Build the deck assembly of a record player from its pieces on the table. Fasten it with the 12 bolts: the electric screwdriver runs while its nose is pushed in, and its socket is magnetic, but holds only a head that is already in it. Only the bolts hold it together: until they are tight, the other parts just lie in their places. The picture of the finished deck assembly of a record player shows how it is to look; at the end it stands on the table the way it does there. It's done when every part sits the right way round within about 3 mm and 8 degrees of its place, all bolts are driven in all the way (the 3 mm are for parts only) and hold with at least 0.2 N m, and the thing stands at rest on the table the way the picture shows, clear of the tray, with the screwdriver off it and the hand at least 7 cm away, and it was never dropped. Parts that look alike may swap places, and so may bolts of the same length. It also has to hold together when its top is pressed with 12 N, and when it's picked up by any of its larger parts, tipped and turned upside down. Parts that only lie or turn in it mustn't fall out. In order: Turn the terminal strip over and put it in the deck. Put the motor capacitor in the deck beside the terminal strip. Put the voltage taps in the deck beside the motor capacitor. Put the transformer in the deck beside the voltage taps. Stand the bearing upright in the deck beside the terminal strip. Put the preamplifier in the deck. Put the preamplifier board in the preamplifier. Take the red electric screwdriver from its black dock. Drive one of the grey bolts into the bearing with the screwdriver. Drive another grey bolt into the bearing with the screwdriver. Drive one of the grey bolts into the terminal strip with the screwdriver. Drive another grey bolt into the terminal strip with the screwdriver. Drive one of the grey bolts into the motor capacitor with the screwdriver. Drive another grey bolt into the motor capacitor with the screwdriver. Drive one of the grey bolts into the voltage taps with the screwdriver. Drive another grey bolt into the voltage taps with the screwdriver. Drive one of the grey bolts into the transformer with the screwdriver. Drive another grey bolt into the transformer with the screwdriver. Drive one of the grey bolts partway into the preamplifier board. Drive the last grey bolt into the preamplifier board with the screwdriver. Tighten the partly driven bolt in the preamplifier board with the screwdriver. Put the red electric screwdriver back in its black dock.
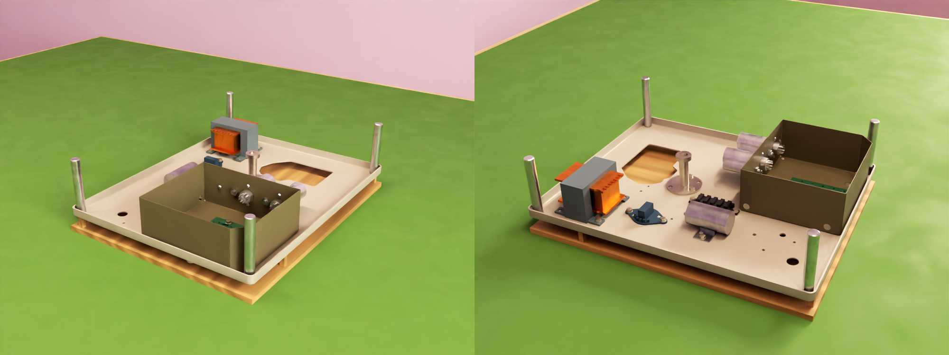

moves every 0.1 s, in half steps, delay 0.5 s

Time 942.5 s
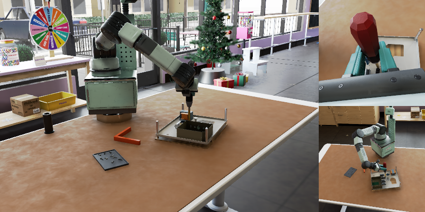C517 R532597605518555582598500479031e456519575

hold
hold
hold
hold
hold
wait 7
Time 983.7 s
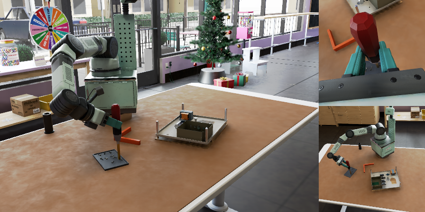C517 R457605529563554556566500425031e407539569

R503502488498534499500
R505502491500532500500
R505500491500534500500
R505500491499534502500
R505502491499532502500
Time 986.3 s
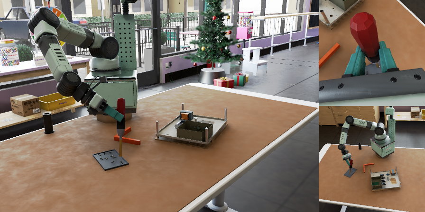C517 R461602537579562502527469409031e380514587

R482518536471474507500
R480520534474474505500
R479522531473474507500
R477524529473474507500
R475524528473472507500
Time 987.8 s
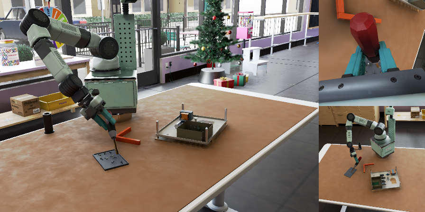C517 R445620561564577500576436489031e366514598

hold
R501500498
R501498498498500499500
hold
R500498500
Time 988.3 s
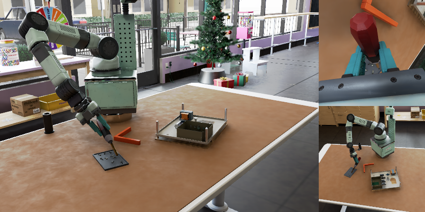C517 R439626561560580500579441517031e364518598

hold
hold
hold
hold
hold
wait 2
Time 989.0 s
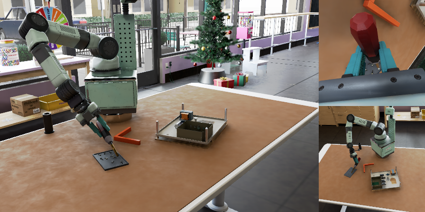C517 R439626561559581500579442519031e365518598

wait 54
R504500495
R507502490
R508504486
R509504484
R509504484
R509504484
R506504485
R507502490
R504502493
R504502493
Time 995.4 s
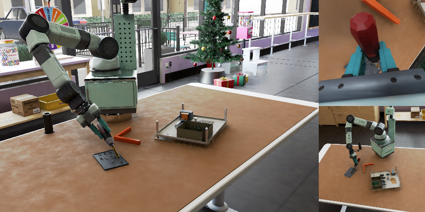C517 R441627558559581500579442519031e366520595

R502500494
R502498494
R504498493
R505500491
R505498491
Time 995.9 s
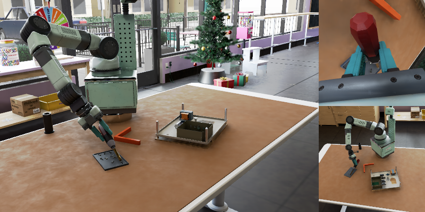C517 R443629555559581500579442519031e368522593

R502494492
R504494495
R503496497
R503500497
R501502498
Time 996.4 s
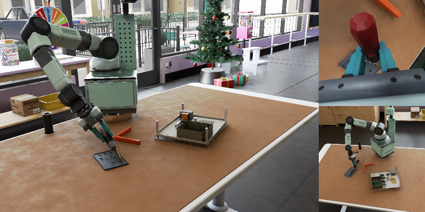C517 R444629553559581500579442519031e369522592

hold
R501502498
hold
hold
R501500498
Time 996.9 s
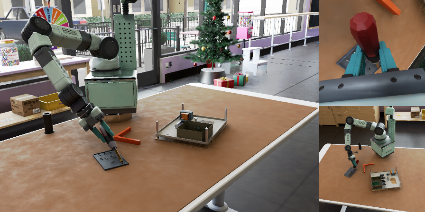C517 R444629552559581500579442519031e370522591

R501498498
hold
R501496498
hold
hold
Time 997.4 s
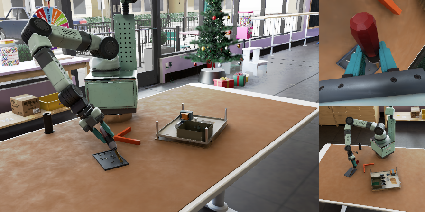C517 R445629551560580499579442520031e369523591

R498496501
R496496505
R494494513
R491492518
R488488522
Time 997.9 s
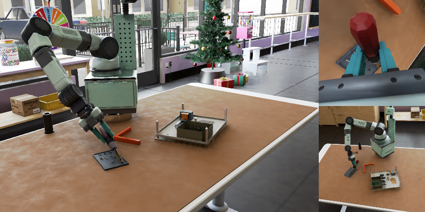C517 R445629551559580500579442520031e370523591

R488488522
R488488522
R489490516
R495494509
hold
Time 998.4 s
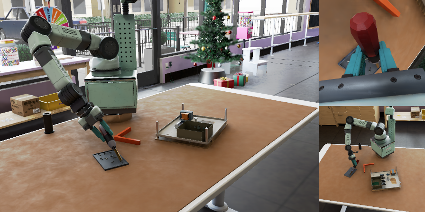C517 R443628553559581500579442519031e369521592

hold
hold
hold
hold
hold
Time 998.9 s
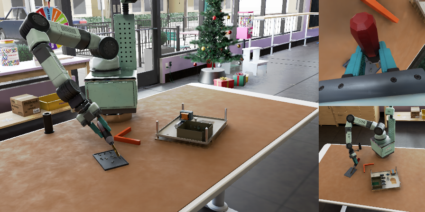C517 R441626558559581500579442519031e366518596

hold
hold
hold
hold
hold
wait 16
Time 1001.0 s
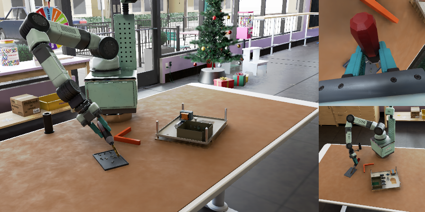C517 R441626558559581500579442519031e366518596

hold
hold
hold
hold
hold
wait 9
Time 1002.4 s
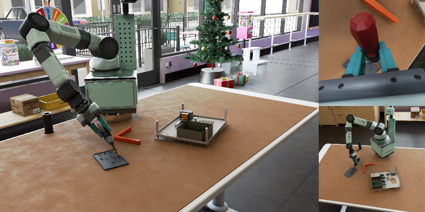C517 R441626558559581500579442519031e366518596

hold
hold
hold
hold
hold
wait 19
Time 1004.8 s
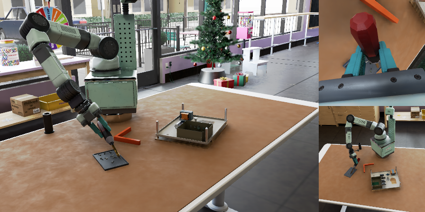C517 R441626558559581500579442519031e366518596

hold
hold
hold
hold
hold
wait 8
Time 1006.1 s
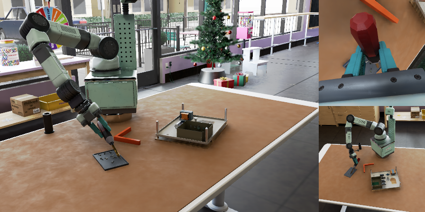C517 R441626558559581500579442519031e366518596

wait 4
R501494502502500501500
R507478506506502500500e503486503
R516458511514504502500
R535442524522504504500
R556434538528506506500
R570434546532506505500
R574438547532506505500e560450487
R576444548531506507500
R579446551531506509500
R580450549531506509500e564470485
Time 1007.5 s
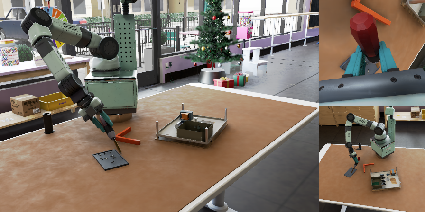C517 R445619560558581506580442512031e370512596

R583454546531508509500
R583456544531508509500
R585458546531506509500
R589460545532506511500
R588466541530506510500
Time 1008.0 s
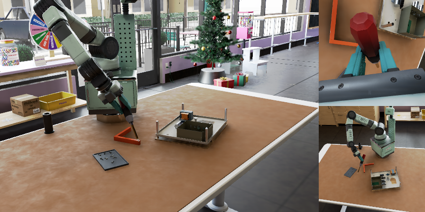C517 R464603573553581526584447491031e388497592

R591468540530506510500
R591472540530506512500e571518476
R595478539532506513500
R594484536532506513500
R593490532533506515500
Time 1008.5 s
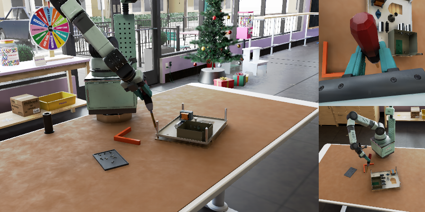C517 R486593585548575545587460472031e406493588

R587498524531504515500
R572512510527504514500
R547522494520504510500
R523532486511502505500
R509538484
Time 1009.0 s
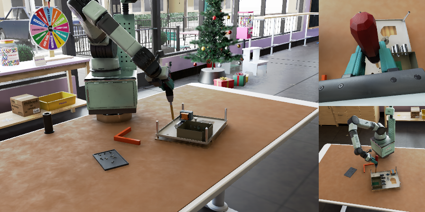C517 R510587595543565563589481459031e426497581

R500538484
R500532485
R500516492
hold
R500498500
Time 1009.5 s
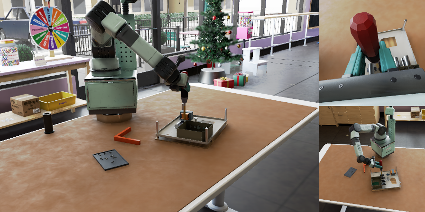C517 R526590597538555574589500455031e442510576

hold
hold
hold
hold
R500498500502500501500
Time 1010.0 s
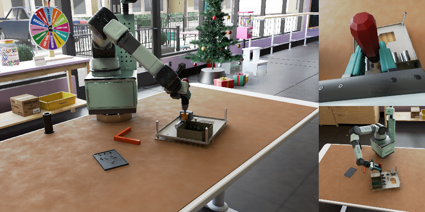C517 R526597594538555574589500454031e444515574

hold
hold
hold
hold
hold
hold
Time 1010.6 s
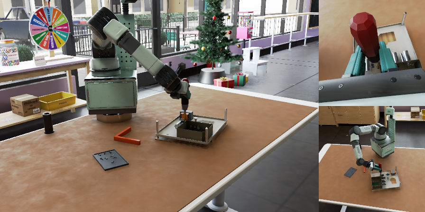C517 R526597594538555574589500454031e444515574

hold
hold
hold
hold
hold
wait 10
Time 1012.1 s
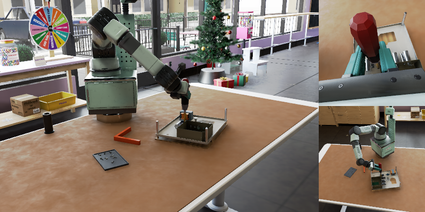C517 R526597594538555574589500454031e444515574

hold
hold
hold
hold
hold
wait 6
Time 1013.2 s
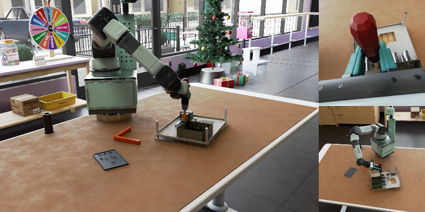C517 R526597594538555574589500454031e444515574

hold
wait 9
R501500498
R501502498
R500506500
R500508500
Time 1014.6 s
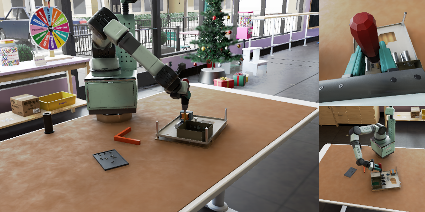C517 R526597594538555574589500454031e444515574

R500510500
R500510500
R500506500
hold
hold
hold
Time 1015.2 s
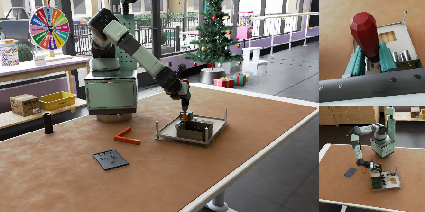C517 R526598594538555574589500454031e444516573

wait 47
R500500500
R500504500
R500508500
R500510500
R500510500
R500508500
hold
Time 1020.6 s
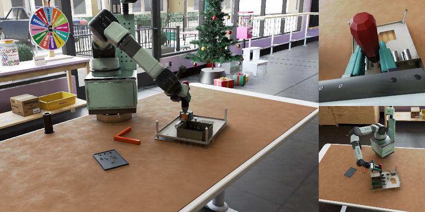C517 R526600594538555574589500454031e444517573

hold
hold
R500508500
hold
hold
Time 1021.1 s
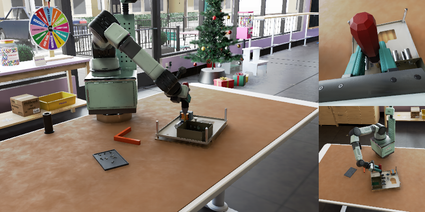C517 R526601594538555575589500455031e445518573

R499506502
hold
hold
R500506500
hold
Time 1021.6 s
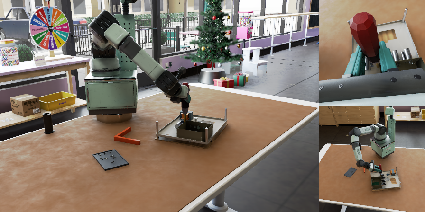C517 R526601594538554575589500455031e445518573

hold
hold
hold
R500508500
hold
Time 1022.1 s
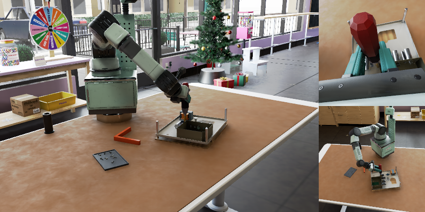C517 R526601594538554575589500455031e445518573

hold
hold
hold
hold
hold
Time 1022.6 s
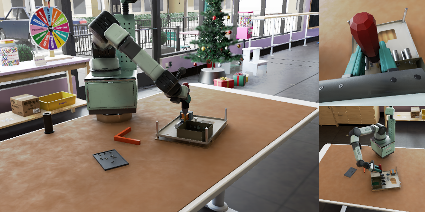C517 R526601594538554575589500455031e445518573

hold
hold
hold
hold
R500508500
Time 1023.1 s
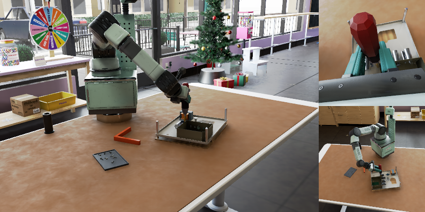C517 R526601594538554575589500455031e445518573

hold
hold
hold
hold
R499506502
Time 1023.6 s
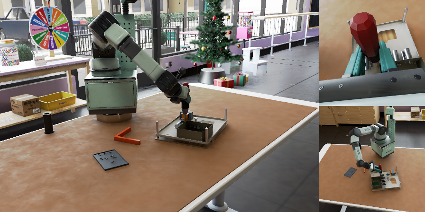C517 R526602594538554575589500455031e445518573

hold
hold
R500506500
hold
R500508500
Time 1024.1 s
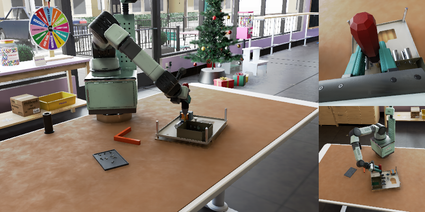C517 R526602594538554575589500455031e445519572

hold
hold
hold
hold
hold
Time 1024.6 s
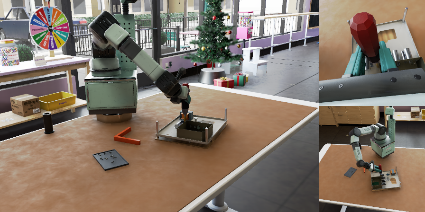C517 R526602594538554575589500455031e445518572

hold
hold
hold
hold
hold
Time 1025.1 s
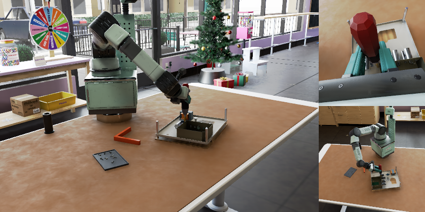C517 R526602594538554575589500455031e445519572

hold
hold
hold
hold
hold
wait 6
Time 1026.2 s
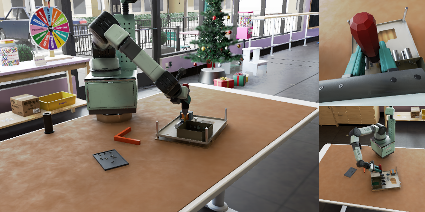C517 R526602594538554575589500455031e445519572

R500498500
R499488502e492494500
R499468502
R500448500
R501442498
R501450498
R500466500
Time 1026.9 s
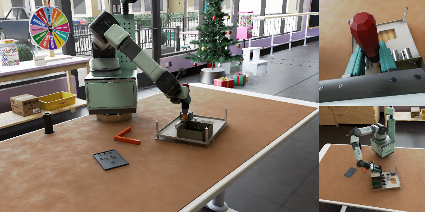C517 R526602594538554575589500455031e445518572

hold
hold
R501498498
hold
hold
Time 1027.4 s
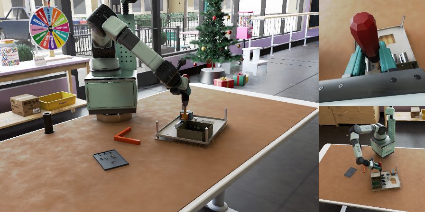C517 R526591594538555574589500454031e443511575

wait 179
R500484500500502500500
R500464500498504501500
R495452495494514507500
R487452488490524514500
R474460474487530515500
R462470465487532515500
